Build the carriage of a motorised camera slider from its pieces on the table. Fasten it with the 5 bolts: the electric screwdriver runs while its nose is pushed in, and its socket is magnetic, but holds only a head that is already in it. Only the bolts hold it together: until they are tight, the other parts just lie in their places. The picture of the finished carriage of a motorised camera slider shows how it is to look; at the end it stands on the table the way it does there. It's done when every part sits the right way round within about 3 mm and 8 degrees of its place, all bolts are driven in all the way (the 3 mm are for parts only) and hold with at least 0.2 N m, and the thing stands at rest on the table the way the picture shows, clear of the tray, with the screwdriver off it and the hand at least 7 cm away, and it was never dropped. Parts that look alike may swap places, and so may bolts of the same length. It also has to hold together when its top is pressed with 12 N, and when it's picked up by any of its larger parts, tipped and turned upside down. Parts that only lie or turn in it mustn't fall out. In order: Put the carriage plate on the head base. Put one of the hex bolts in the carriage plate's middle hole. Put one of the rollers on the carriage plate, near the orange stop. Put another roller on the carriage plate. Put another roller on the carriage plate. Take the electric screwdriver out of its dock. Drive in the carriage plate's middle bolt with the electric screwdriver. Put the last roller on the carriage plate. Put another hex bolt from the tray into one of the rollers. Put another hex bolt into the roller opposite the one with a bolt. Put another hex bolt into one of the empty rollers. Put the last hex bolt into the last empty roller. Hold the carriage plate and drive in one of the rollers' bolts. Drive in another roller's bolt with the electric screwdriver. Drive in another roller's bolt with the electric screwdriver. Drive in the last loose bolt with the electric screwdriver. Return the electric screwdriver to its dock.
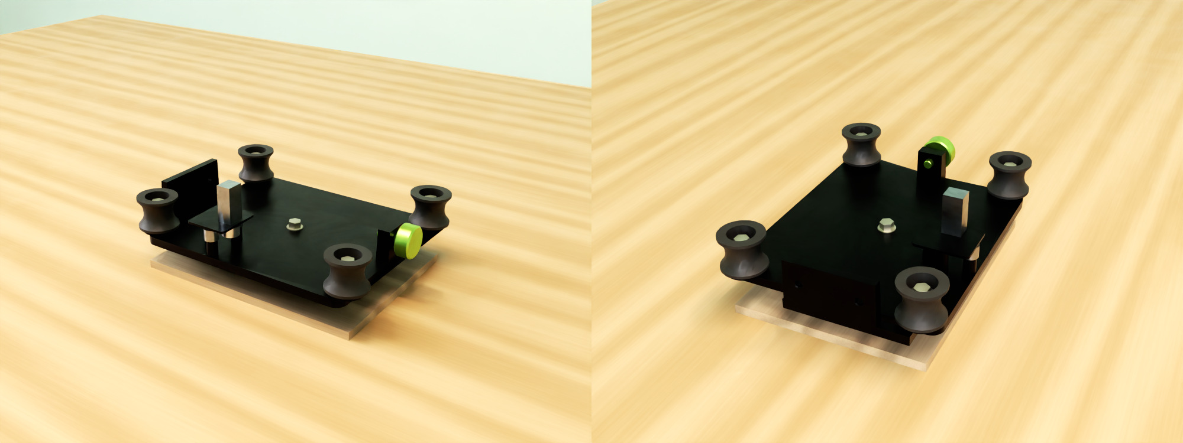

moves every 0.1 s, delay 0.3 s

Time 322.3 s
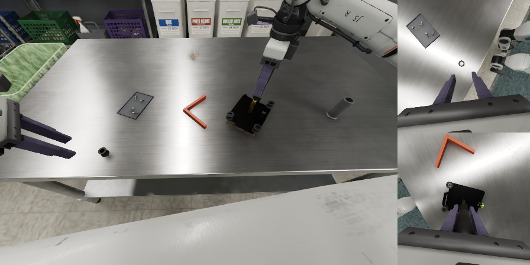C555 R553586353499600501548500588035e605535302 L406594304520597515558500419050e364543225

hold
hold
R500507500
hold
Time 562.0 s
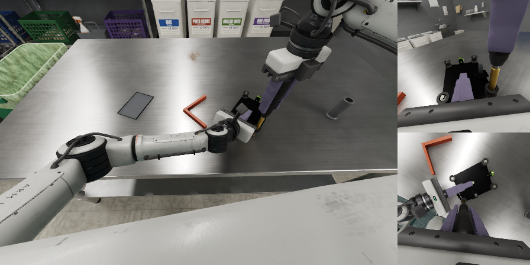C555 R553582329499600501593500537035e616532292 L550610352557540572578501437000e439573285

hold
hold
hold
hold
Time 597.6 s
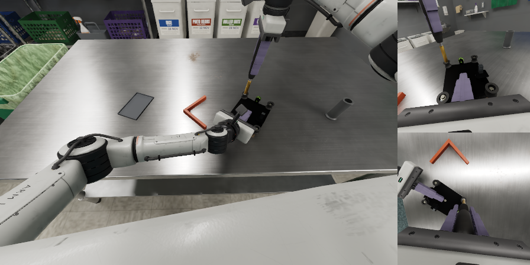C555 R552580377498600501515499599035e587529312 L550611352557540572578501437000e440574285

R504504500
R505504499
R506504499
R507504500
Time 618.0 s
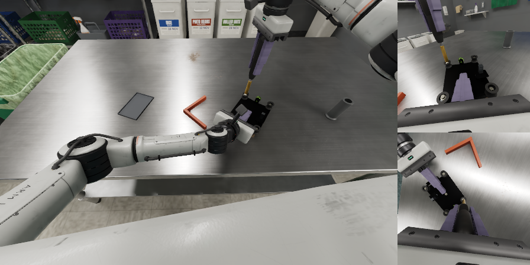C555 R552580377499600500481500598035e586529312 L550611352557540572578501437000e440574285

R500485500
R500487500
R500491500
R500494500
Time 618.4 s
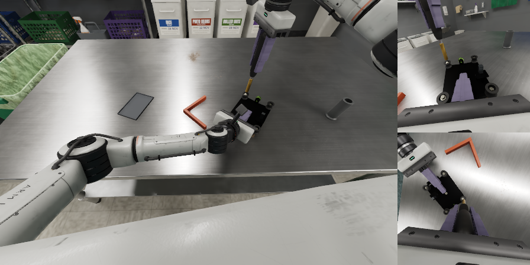C556 R552577377499600500481500598035e586527311 L550611352557540572578501437000e439574285

R500496500
hold
hold
hold
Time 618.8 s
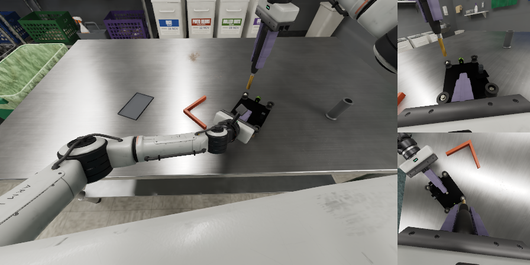C555 R552574377499600500481500598035e586526312 L550611352557540572578501437000e439574285

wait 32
R500499500500499500500
R500498500500498500500
R501498501500495500500
R502498502500490500500
R504499503500485500500
R505500503500482500500
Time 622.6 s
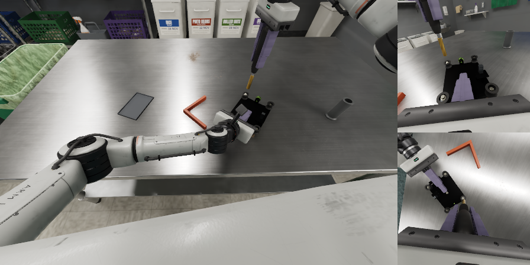C555 R552574377499600500479500598035e586525312 L550611352557540572578501437000e439574285

R505502503500483500500
R503504502500487500500
R502504501500493499500
R501502500500497499500
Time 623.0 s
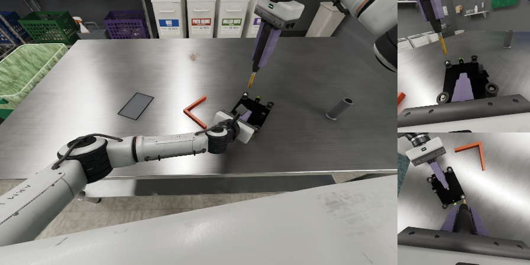C555 R554574378499600500460500591035e585525312 L550611352557540572578501437000e440574285

R500500500500499500500
hold
hold
hold
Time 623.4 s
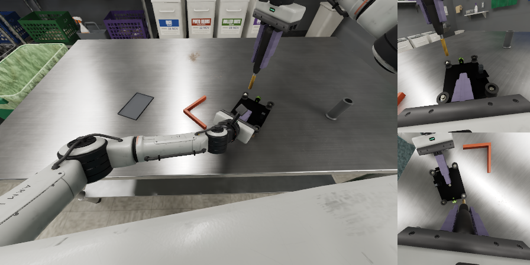C556 R555575378500600500448500585035e585526312 L550611352557540572578501437000e439574285

hold
hold
hold
hold
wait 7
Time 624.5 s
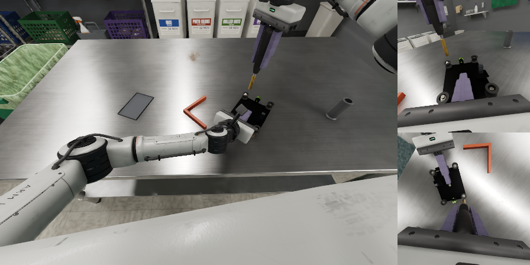C555 R555575378499600500448500585035e585526312 L550611352557540572578501437000e439574285

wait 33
R499499500
R498500499
R496502497
R494505494
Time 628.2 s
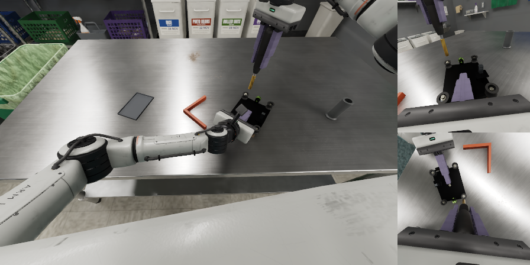C555 R555575378499600500448500585035e585526312 L550611352557540572578501437000e439574285

R494506494
R495506495
R496506497
R498505499
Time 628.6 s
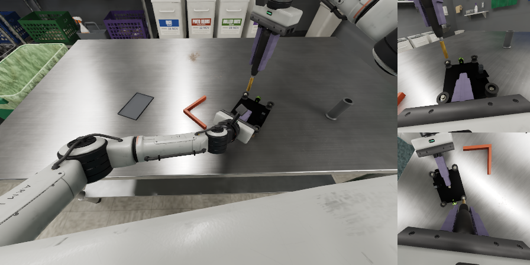C555 R553577377499600500448500585035e586527311 L550611352557540572578501437000e439574285

R500503500
R500502500
R500501500
R500502500
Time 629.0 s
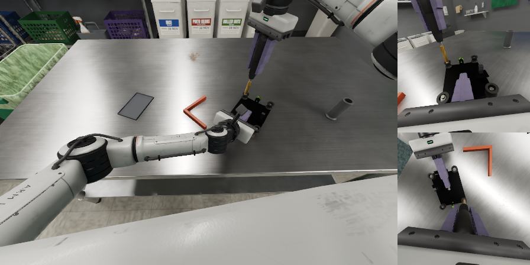C555 R551580376499600500448500585035e587528311 L550611352557540572578501437000e439574285

R500503500
R500504500
R501505501
R501504502
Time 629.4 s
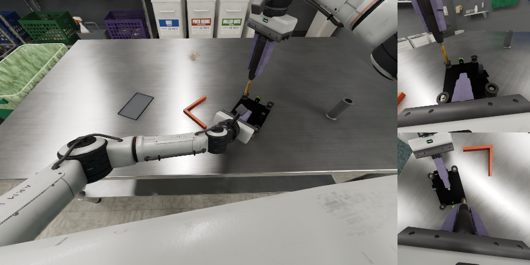C555 R551580376499600500448500585035e587529311 L550611352557540572578501437000e439574285

R502504503
R502503504
R503503504
R503503505
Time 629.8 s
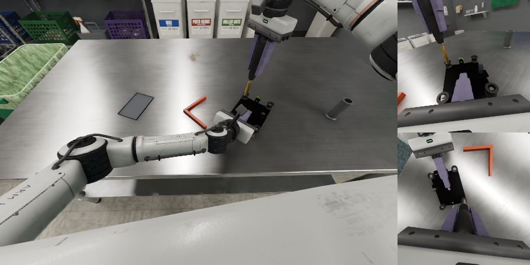C555 R552581376499600499448500585035e587529312 L550611352557540572578501437000e440574285

hold
R503504504
R504504504
hold
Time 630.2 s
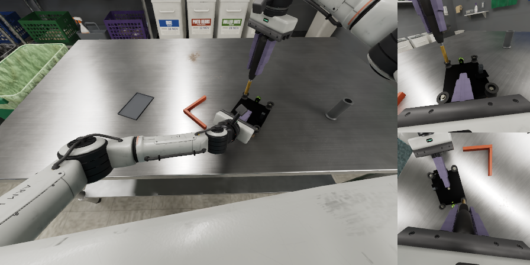C555 R552581377498600499448500585035e586529312 L550611352557540572578501437000e440574285

R501501502
R500502500
R500502499
R500502499
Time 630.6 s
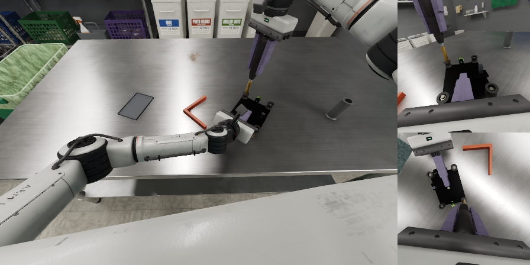C555 R553581378498600498448500585035e586529312 L550611352557540572578501437000e440574285

hold
R500502500
R500501500
R500500500
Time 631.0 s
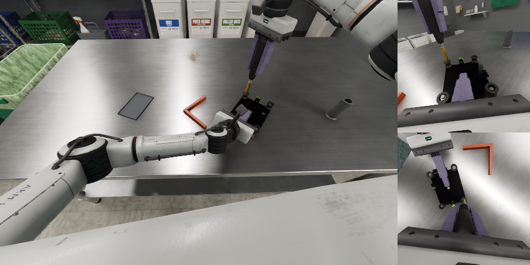C555 R552581377499600500448500585035e587529312 L550611352557540572578501437000e440574285

hold
hold
hold
hold
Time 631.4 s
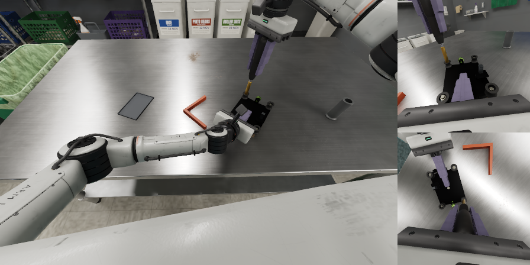C555 R552581377499600500448500585035e587529311 L550611352557540572578501437000e440574285

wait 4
R500501500
R500503500
R500505500
R500506500
hold
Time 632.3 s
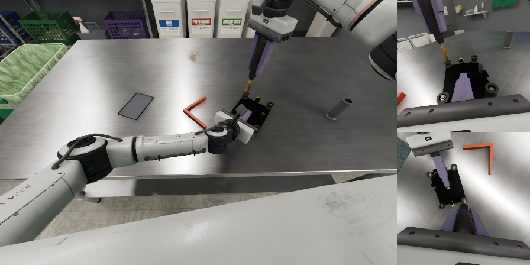C555 R552581377499600500448500585035e587529311 L550611352557540572578501437000e440574285

R500505500
R500506500
hold
hold
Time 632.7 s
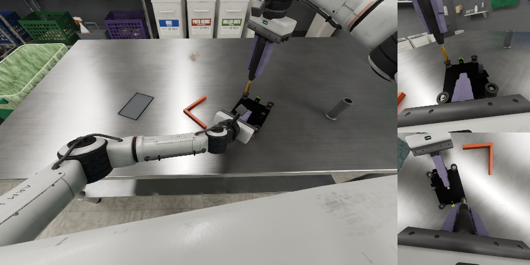C555 R552582377499600500448500585035e587529312 L550611352557540572578501437000e440574285

R500506500
hold
hold
R500506501
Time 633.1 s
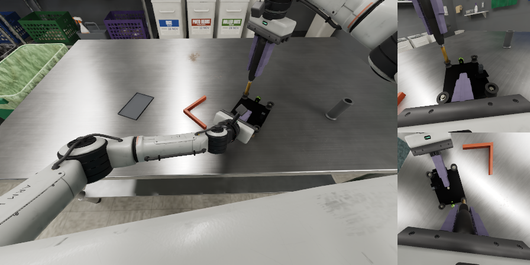C555 R552582377499600500448500585035e587529312 L550611352557540572578501437000e440574285

hold
hold
hold
R500506500
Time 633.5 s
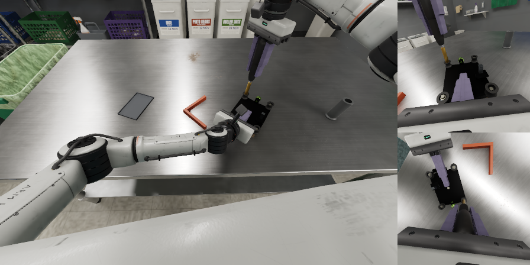C555 R552582377499600500448500585035e587529312 L550611352557540572578501437000e440574285

hold
hold
hold
hold
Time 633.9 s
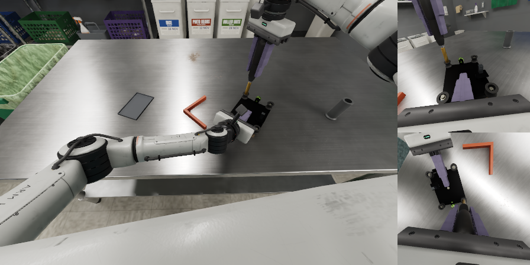C555 R552583377500600500448500585035e587530312 L550611352557540572578501437000e440574285

hold
R500506500
hold
hold
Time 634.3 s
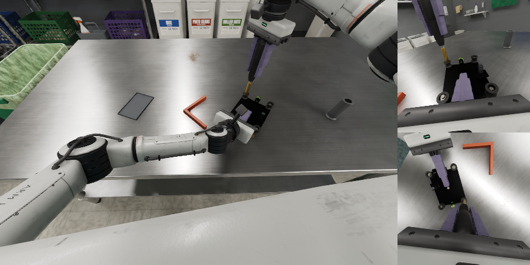C555 R552583377500600500448500585035e587530312 L550611352557540572578501437000e440574285

hold
R500506500
hold
R500506500
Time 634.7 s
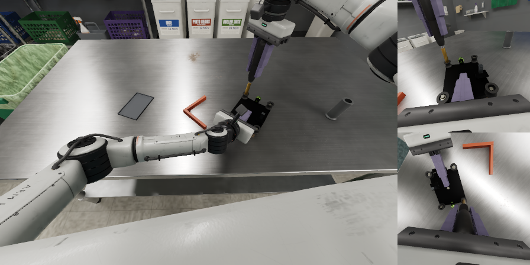C555 R552583377500600500448500585035e587530312 L550611352557540572578501437000e440574285

hold
R500507500
hold
hold
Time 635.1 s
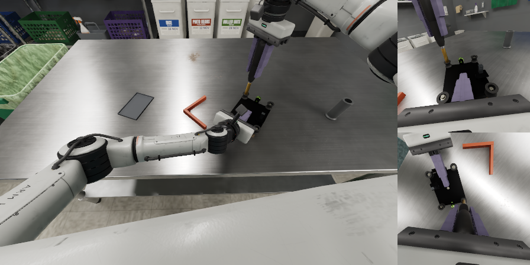C555 R552583377499600500448500585035e587530312 L550611352557540572578501437000e440574285

hold
hold
hold
hold
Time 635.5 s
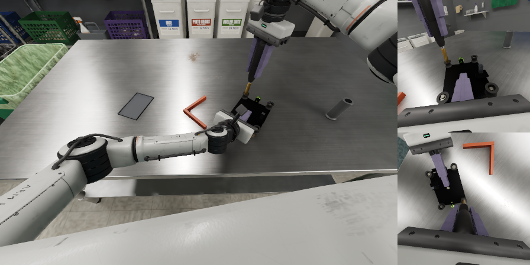C555 R552584377500600500448500585035e587530312 L550611352557540572578501437000e440574285

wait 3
R500504500
R500498500
R500491500
R500485500
R500478500
R500480500
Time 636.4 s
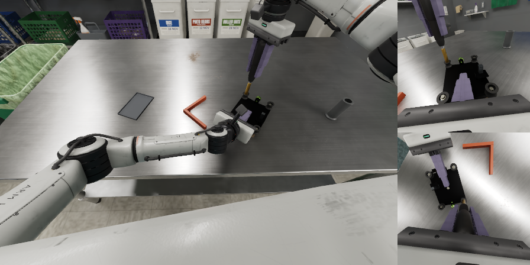C555 R552583377499600500448500585035e587530312 L550611352557540572578501437000e440574285

R500487500
R500492500
R500494500
R500496500
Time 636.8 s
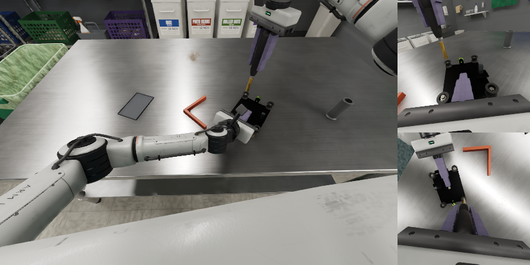C555 R552576377499600500448500585035e586526312 L550611352557540572578501437000e440574285

R500497500
hold
hold
hold
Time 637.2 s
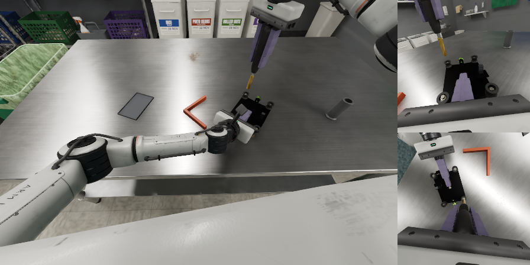C555 R552573377499600500448500585035e585525312 L550611352557540572578501437000e439574285

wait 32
R500499500500499500500
R498499497500498500500
R493499491500494500500
R488499484500488500500
